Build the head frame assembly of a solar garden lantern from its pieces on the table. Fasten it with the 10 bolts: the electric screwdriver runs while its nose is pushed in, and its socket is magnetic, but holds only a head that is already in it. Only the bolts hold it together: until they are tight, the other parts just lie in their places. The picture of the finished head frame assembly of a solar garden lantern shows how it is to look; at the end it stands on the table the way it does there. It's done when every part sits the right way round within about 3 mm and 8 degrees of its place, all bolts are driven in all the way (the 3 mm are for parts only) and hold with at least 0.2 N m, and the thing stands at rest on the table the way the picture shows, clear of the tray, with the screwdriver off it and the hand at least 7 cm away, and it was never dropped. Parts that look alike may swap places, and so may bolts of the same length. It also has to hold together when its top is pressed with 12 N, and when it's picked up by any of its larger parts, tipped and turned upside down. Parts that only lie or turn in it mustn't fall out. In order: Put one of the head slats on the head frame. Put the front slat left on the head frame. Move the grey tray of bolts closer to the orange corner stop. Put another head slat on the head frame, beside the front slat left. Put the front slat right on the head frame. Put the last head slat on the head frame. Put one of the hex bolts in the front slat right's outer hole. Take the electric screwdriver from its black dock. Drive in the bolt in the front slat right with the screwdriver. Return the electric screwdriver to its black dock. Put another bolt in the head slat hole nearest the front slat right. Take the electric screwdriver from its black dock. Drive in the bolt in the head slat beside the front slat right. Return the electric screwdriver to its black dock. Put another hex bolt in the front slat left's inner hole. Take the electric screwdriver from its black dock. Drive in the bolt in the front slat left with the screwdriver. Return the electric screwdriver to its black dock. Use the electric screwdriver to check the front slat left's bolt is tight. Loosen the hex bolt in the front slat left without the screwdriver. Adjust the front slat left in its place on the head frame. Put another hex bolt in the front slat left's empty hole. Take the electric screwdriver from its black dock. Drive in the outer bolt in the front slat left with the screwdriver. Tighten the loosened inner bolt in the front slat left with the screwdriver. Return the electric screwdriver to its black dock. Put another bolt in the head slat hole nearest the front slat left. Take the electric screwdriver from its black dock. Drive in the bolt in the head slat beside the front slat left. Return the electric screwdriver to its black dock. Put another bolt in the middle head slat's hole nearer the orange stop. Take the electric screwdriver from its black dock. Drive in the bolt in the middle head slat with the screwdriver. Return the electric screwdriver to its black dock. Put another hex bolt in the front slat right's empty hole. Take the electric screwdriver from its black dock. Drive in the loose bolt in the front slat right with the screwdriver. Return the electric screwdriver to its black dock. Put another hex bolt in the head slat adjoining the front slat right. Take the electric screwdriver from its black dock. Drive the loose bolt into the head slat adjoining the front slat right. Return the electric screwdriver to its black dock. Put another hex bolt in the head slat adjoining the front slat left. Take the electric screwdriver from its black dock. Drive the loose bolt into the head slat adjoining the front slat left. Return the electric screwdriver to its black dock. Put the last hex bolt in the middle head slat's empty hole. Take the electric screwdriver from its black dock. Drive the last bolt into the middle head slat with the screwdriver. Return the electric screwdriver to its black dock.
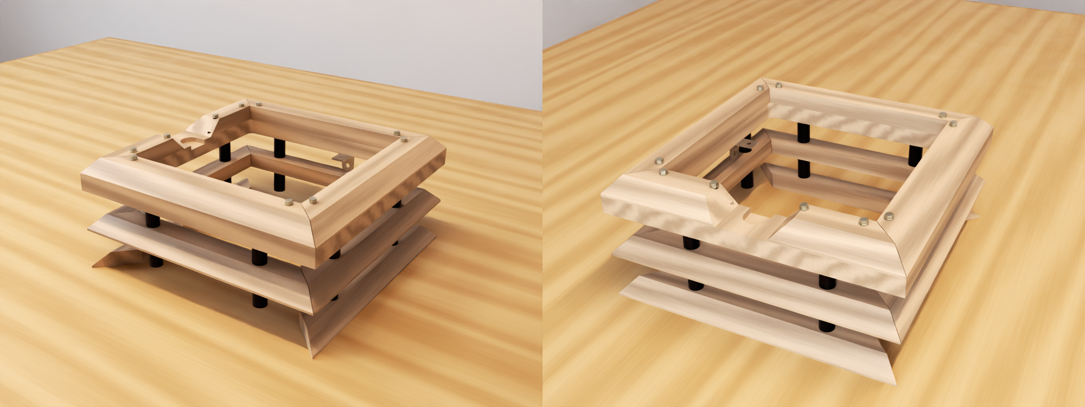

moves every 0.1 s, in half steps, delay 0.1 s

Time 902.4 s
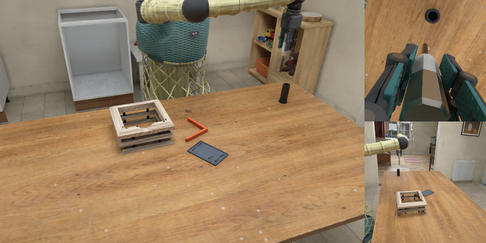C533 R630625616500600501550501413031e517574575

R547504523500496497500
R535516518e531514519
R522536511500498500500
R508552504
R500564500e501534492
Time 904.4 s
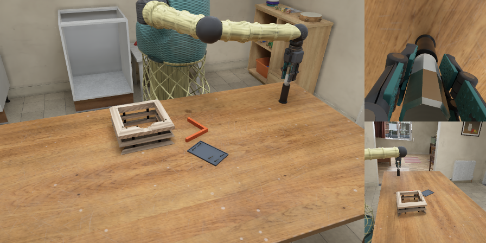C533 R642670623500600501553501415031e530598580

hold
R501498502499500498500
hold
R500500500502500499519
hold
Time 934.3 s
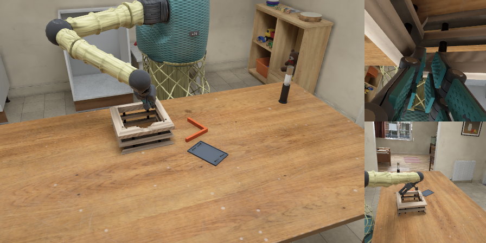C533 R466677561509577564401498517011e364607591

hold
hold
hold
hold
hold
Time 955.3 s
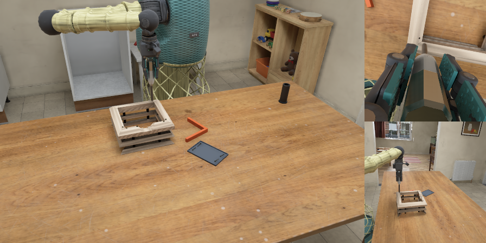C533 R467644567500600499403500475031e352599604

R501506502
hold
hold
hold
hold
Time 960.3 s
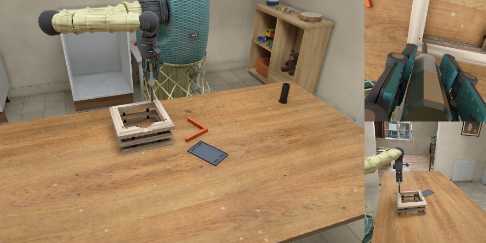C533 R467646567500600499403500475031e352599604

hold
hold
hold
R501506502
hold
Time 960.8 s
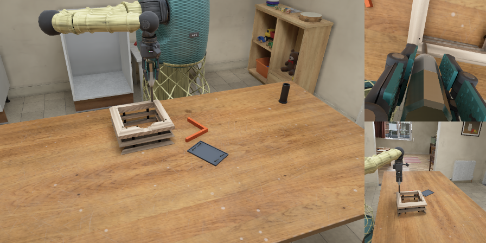C533 R467646567500600499403500475031e352599604

hold
R500506500500502500500
hold
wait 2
R500508500
hold
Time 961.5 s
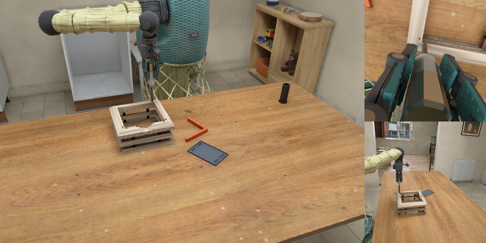C533 R467646567500600499403500475031e352599604

hold
hold
hold
hold
R500508500
hold
R501508502
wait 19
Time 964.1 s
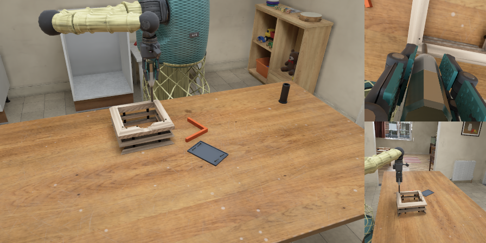C533 R467646568500600499403500475031e353599604

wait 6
R500504500
R500500500
R500494500
R501490502
R501484502
R503470503
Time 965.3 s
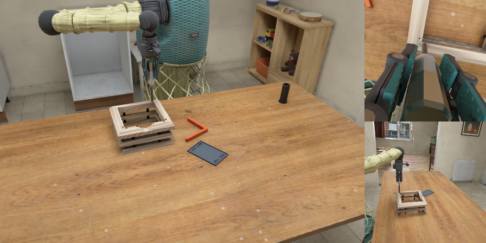C533 R467645567500600499403500475031e353599604

R508458504500498500500
R521462506500494500500e516494482
R534476511500490500500
R547490513500486500500
R561494518500482500500
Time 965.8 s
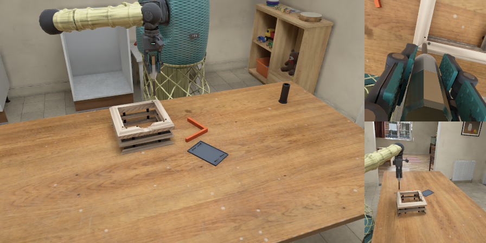C533 R472637569500600499405500470031e358596598

R576498524500478500500e554484443
R587498528500474500500
R596500533502470499500
R597500534500470500500
R596494533499470498500e587482440
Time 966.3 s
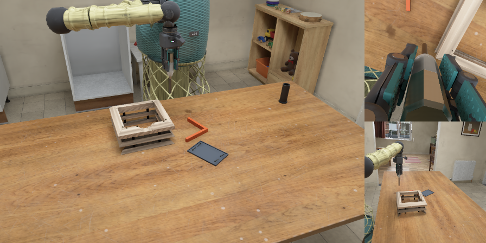C533 R491637575500600499412500452031e372592585

R596496533500470497500
R596498533502472499500
R599498530500472500500e602484448
R599500530500472500500
R596500530502470499500e603490458
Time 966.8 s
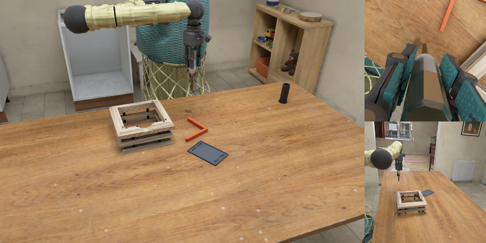C533 R516637583500600499429500430031e397587570

R595496529500470497500
R595498531500472497500e601492469
R593498533499472498500
R592498531499472498500e603494478
R594494530499472498500
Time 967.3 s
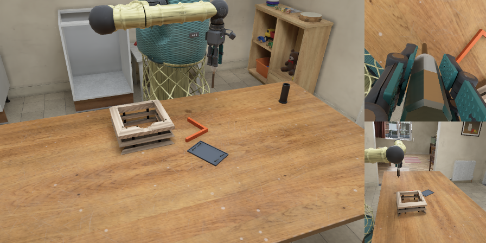C533 R542637591501600500450500413031e426584560

R594496530500470497500e602496487
R594496530500470497500
R592496531499472498500e600500496
R592498531499472498500
R594500527499472498500e599504505
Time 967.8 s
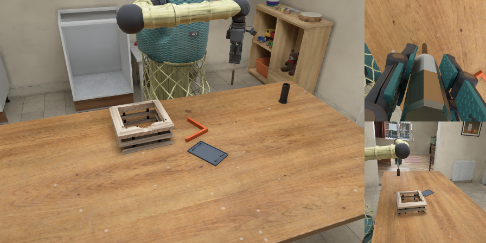C533 R567636599501600500475501403031e454582557

R595498526500472497500
R595498529500470497500e595504513
R594496530499470498500
R594496530499472498500e594502521
R596494530499472498500e594504524
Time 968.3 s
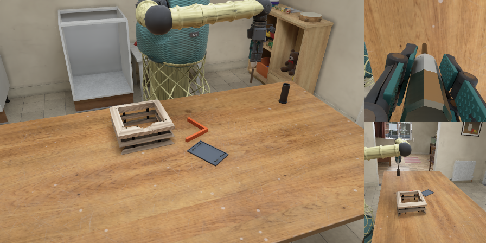C533 R592637607502600501502501400031e481583560

R595496531499472498500
R593496533497472497500e589502531
R590498532499472496500
R588500529500472497500e580508535
R587500528499474498500
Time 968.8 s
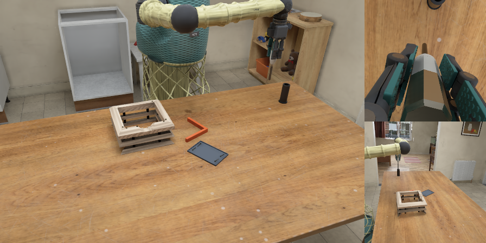C533 R618636616502600501528500404031e506584568

R580500525499476498500e571506537
R569496521497478497500
R557502516499482496500e548508528
R544508510500486497500
R531520506499490498500
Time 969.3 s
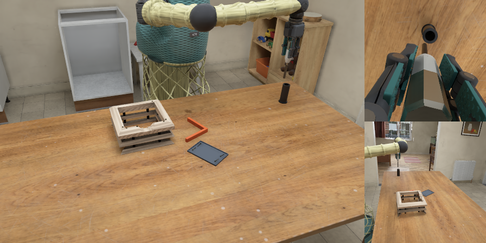C533 R639638623503600502549500413031e526586579

R514536501e512520506
R503552497
R500564497e501538494
R500568497
R500570500e500538497
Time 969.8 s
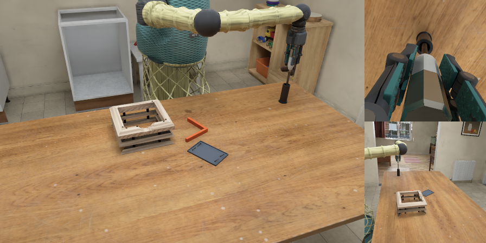C533 R642651623503600501552499415031e528594579

R500564500
R500554500
R500542500e502524499
R498538501
R497530500
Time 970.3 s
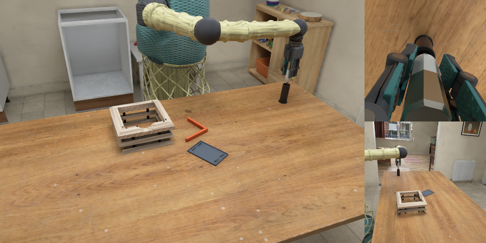C533 R642665623503600501552499415031e529600579

R499518498
R500506500
R501502502
hold
hold
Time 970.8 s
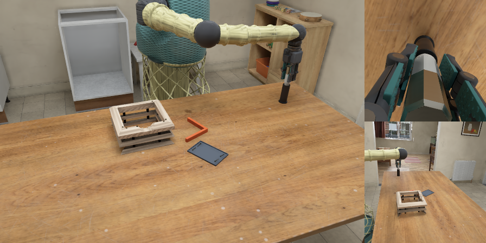C533 R642670623503600501552499415031e529602579

hold
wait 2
R501500502502500499518
hold
R500500500500500500500
hold
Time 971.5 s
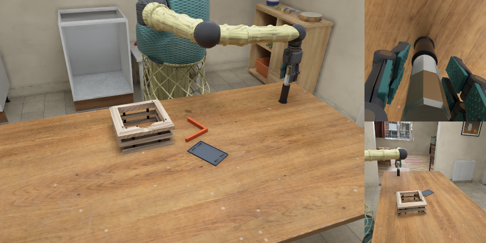C533 R642670623503600501552500415049e529603579

hold
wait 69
R501496502
R501488502
R498474501e499492498
R498456501
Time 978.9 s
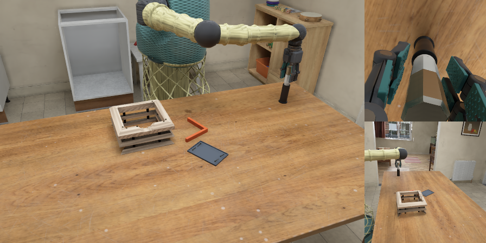C533 R642669623503600501552500415050e529602579

R500440500e497470500
R500426503
R497414500e496458501
R493416498
R486434489502498499503e480472491
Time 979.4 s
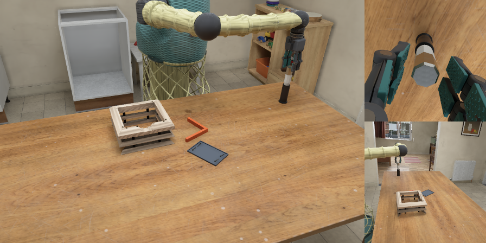C533 R642652623503600501552499415050e528593579

R470456473506496498500
R455480457507496497494e440506461
R443504446508496494500
R435522442509494492492e414532451
R428532437511494494500e404544452
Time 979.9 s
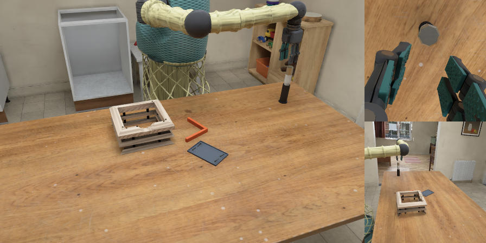C533 R633642615507600505554501416047e516591571

R426530431511494494500e402544456
R426524431511492494500
R426528434509492492495e400540465
R427530433509494492500
R426534431509494492500e399544477
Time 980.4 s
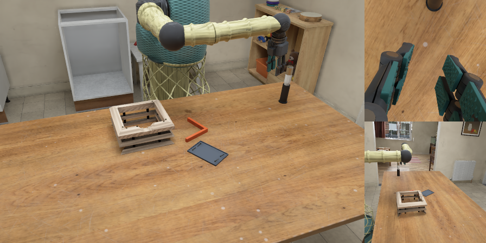C533 R613650597513598515560504420039e489601560

R423532431509494492500
R422528432509492492496e400542488
R426522434511492491500
R427528435511494491500e409534496
R427528433509494492500
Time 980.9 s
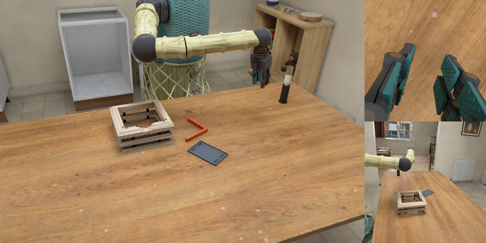C533 R593658579520595525565506425035e462611556

R425524430509494492495e416532504
R425524432508494491500
R424532435508494491500e421532510
R425532432508494491500
R425530432509494492496e432528514
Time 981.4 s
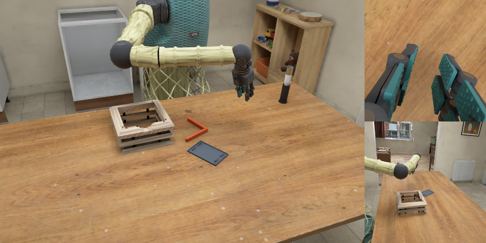C533 R572666561526591534570507429030e439620557

R426528434508494491500
R427528435508494491500e443522515
R426528434508494491500
R426528434508494491495e453520515
R427526435508494491500
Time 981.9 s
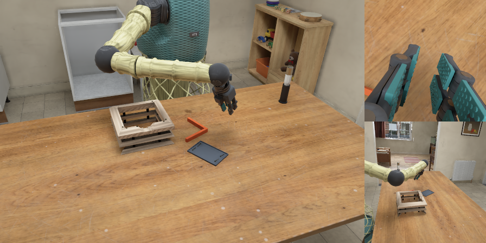C533 R552673543531585543575506434026e422626561

R430526436508494491500e467518514
R429528434508494491500
R427530433508494491496e478518510
R427530435507496489500
R430526439507496489500
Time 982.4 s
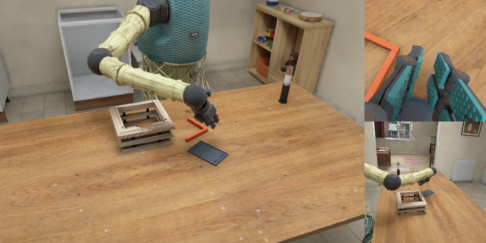C533 R532681525536578551579504438017e413631564

R436520444507496492500e495512507
R447522453505496493497
R460530463503496495500
R473536473502498496500
R486536483
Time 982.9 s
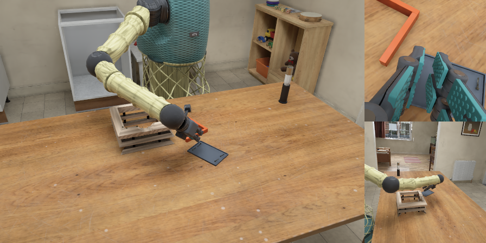C533 R516688510541571557581500441014e412634566

R495530494500500500500
R500520500
R501512502e504512502
hold
hold
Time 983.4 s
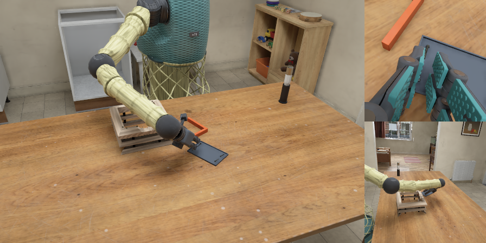C533 R514695508541570558581500442014e413637566

hold
hold
hold
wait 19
R501500502500500500497
R502506506
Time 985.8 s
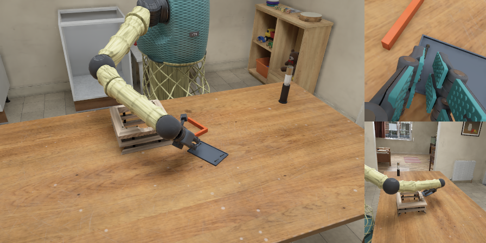C533 R514695508541571557581500442014e414637566

R505512509500498500496
R505514509
R503512507500498500500
R503506503500496500500
R503502500498494501500
